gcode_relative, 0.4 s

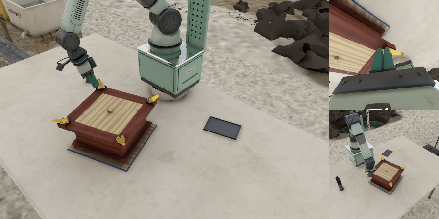R 372 -99 940, -27 13 -95, -43 -90 0, 6. Camera 862 762 1583, -56 -52 -64, -68 73 0

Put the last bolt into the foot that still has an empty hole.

G91 G1 X-0.3 Y0.3 Z-2.1 A0.0 B0.0 C0.0 S0.0
